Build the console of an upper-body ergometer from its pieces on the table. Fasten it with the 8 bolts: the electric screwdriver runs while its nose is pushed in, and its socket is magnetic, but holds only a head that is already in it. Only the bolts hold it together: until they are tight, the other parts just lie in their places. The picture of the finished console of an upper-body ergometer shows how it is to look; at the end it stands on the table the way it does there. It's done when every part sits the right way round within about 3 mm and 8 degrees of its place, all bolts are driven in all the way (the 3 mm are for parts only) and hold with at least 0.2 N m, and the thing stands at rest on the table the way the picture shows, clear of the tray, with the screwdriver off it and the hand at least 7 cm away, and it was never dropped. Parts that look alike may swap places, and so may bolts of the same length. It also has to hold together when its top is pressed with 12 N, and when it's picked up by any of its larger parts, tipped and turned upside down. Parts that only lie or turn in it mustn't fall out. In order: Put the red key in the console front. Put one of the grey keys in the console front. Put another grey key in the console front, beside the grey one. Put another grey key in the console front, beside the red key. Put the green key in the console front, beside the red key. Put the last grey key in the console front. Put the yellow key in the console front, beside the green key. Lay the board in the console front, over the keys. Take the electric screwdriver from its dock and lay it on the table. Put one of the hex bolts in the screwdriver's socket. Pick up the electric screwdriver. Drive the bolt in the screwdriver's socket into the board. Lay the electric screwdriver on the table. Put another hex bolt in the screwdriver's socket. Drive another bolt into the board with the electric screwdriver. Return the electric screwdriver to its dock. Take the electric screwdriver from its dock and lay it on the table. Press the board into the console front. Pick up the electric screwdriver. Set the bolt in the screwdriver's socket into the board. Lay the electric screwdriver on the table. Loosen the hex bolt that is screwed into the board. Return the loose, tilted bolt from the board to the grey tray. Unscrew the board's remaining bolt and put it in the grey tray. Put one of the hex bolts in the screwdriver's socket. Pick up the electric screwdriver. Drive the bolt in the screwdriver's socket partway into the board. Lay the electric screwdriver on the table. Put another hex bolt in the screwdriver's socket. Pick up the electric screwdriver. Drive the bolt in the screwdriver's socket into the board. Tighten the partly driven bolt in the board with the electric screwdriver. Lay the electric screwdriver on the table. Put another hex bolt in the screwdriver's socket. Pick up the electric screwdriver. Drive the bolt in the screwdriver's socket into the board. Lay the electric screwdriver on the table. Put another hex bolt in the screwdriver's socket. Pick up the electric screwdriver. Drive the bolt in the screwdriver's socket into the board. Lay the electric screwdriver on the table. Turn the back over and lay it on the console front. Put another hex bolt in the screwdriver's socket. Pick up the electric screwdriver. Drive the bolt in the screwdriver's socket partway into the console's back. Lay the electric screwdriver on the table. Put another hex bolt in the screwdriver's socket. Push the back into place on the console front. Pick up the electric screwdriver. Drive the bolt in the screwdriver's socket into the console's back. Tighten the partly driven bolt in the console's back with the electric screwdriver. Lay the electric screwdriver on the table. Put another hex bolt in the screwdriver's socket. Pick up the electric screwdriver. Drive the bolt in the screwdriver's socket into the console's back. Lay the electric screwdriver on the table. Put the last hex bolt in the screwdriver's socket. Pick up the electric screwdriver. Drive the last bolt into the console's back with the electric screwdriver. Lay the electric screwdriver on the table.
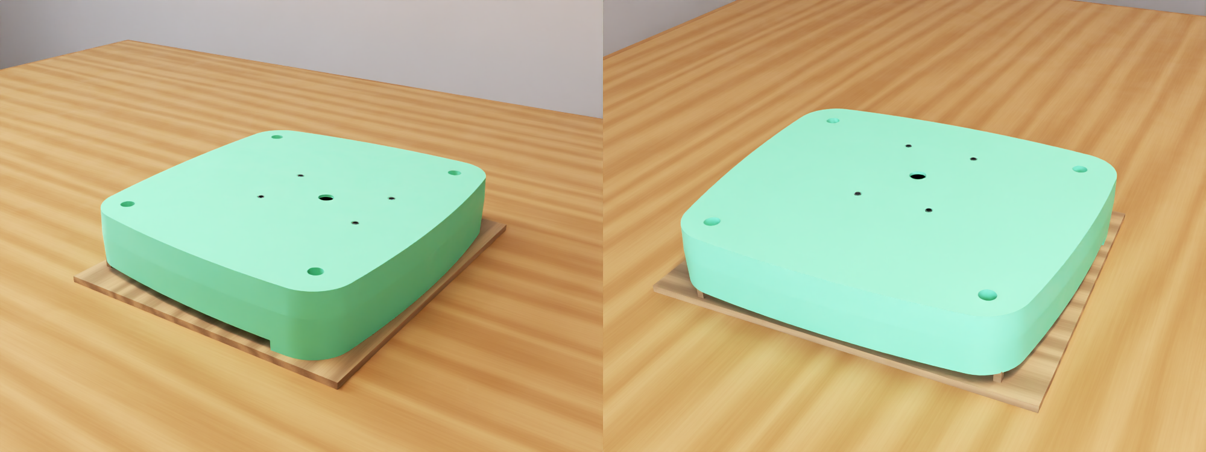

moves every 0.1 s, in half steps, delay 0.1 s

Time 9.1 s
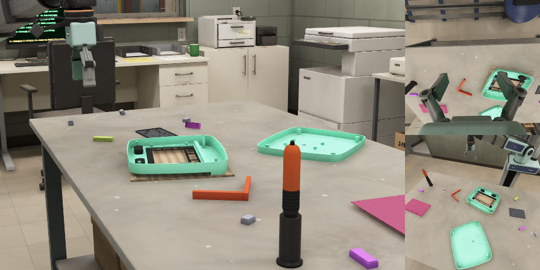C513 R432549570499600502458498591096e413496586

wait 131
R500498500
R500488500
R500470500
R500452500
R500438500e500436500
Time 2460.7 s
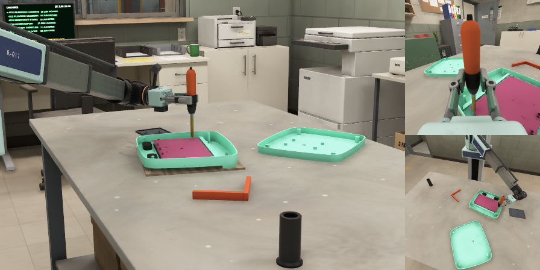C513 R491579702589499454453498411029e430573706

hold
hold
hold
hold
hold
hold
hold
hold
R500500500
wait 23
R502500499
hold
hold
R500500500
hold
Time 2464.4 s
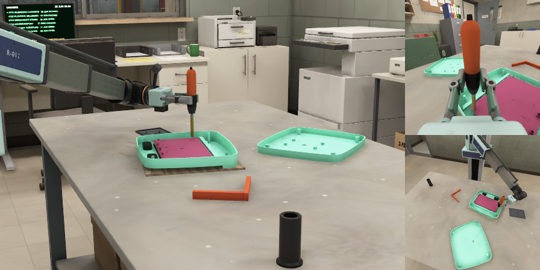C513 R491579702589499453453498411029e430572707

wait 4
R500502500
R500504500
R500506500
hold
hold
hold
R500506500
hold
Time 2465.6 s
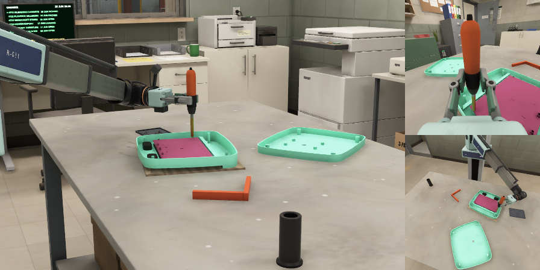C513 R491579702589498454453498411029e430573707

hold
hold
hold
R503506501
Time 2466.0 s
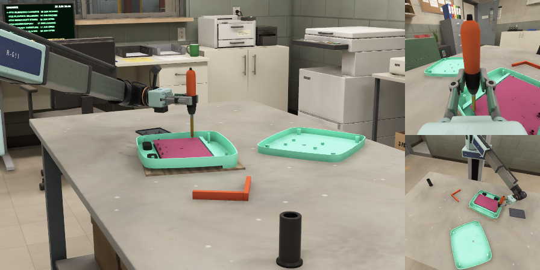C513 R491579702589498454454498411029e429573707

hold
hold
R500506500
hold
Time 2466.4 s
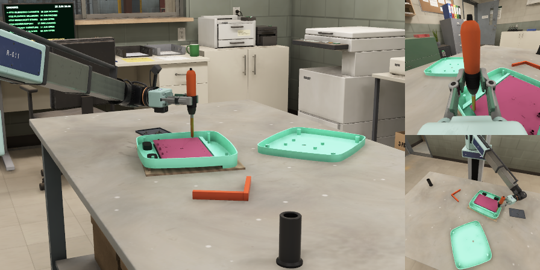C513 R491579702588499453453498412029e430573707

hold
hold
hold
R502506499
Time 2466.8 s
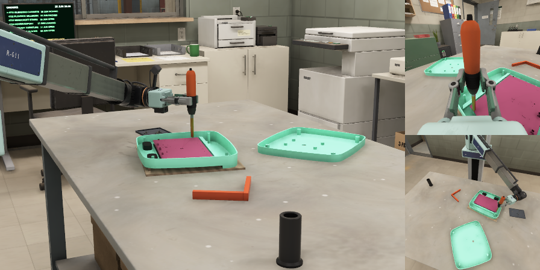C513 R491579702589498454454498411029e429574707

hold
hold
hold
hold
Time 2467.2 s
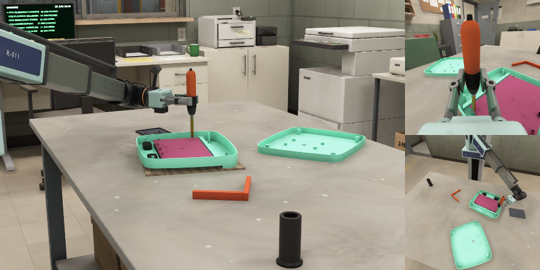C513 R491580702589498454454498411029e430574707

hold
hold
hold
hold
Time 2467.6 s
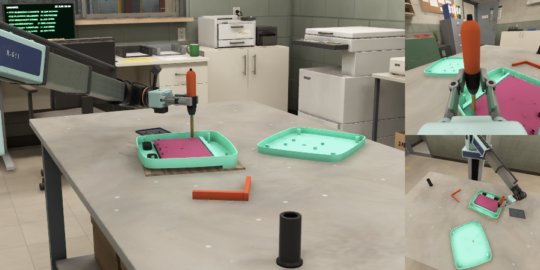C513 R491580702589499454454498411029e430574707

R500506500
hold
hold
hold
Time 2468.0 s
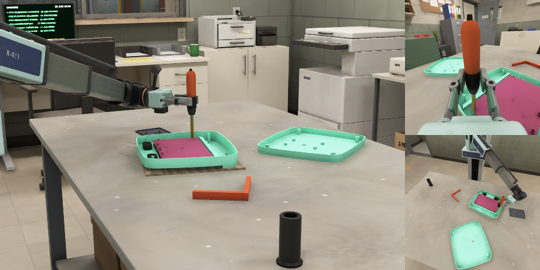C513 R491580702589498454454498411029e430574707

hold
hold
R500506500
hold
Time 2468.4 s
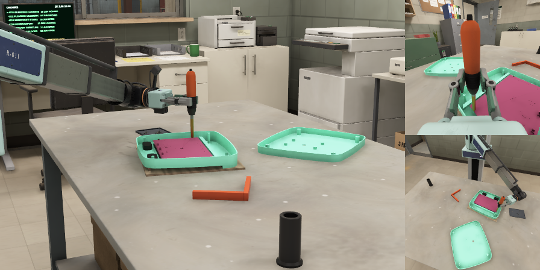C513 R491580702589498454454498411029e430574707

hold
R503506501
hold
hold
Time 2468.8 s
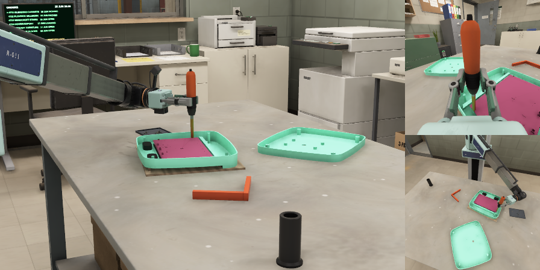C513 R491580702589498454454498411029e429574707

R500506500
hold
hold
hold
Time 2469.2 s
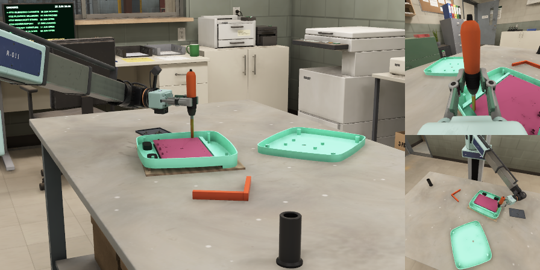C513 R491580702589499454454498411029e430574707

hold
hold
hold
R500506500
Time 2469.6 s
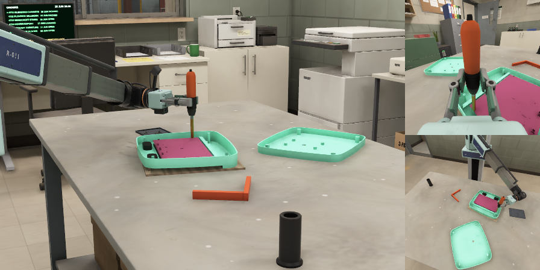C513 R491580702589498454454498411029e429574707

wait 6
R502504499
R500498500
hold
R500498500
hold
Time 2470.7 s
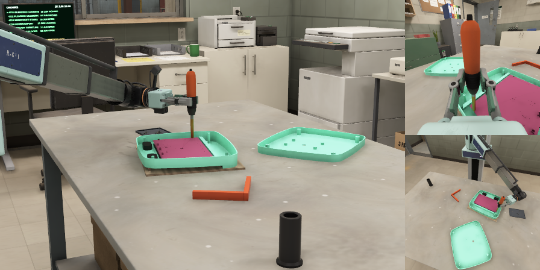C513 R491580702589498454454498411029e429574707

hold
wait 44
R500482500
R501454497
R499432498
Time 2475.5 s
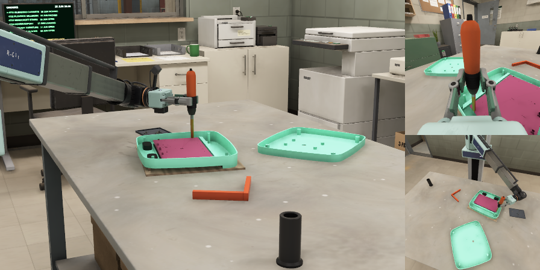C513 R491580702589499454453498411029e430573707

R497432499
R483456500509504507500
R458482497520508518500
R431510488532514528500
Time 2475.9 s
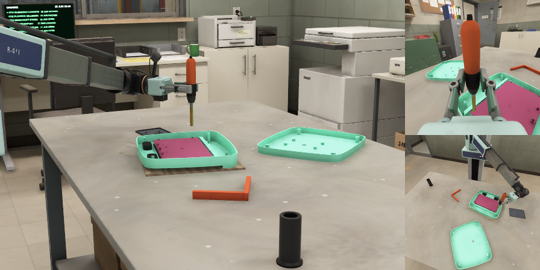C513 R490569702588501453453499412029e429563706

R412534485541518538500
R401548483545522545500
R397552484548524546500
R395554483550524547500
